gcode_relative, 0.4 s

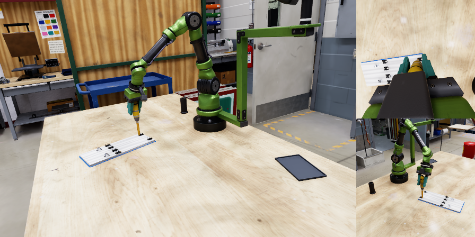R 360 -98 137, 10 -40 -91, -96 -27 1, 34. Camera 621 1013 473, -38 -86 -33, -90 43 -8

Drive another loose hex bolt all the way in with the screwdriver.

G91 G1 X0.7 Y0.4 Z2.5 A0.0 B0.0 C0.0 S0.0
